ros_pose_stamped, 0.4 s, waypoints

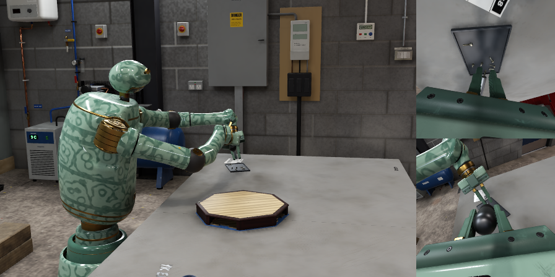R 581 281 914, 26 89 -36, 95 -30 -7, 36. L 616 419 815, 14 -50 -86, 97 -9 21, 16. Base. Camera 417 -1952 1373, 3 98 -19, 100 -3 -2
right_pose: {position: {x: 0.5810, y: 0.2811, z: 0.9141}, orientation: {x: -0.678, y: -0.472, z: -0.438, w: 0.355}}
right_gripper: {position: 0.0358}
left_pose: {position: {x: 0.6156, y: 0.4192, z: 0.8146}, orientation: {x: 0.730, y: 0.628, z: -0.114, w: 0.244}}
left_gripper: {position: 0.0158}
base: {forward: 0.0000, left: 0.0000, turn_left: 0.000}

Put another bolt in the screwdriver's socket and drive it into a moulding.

right_pose: {position: {x: 0.5806, y: 0.2813, z: 0.9146}, orientation: {x: -0.677, y: -0.471, z: -0.439, w: 0.356}}
right_gripper: {position: 0.0258}
left_pose: {position: {x: 0.6142, y: 0.4233, z: 0.8189}, orientation: {x: 0.731, y: 0.627, z: -0.115, w: 0.244}}
left_gripper: {position: 0.0147}
base: {forward: 0.0000, left: -0.0001, turn_left: 0.000}
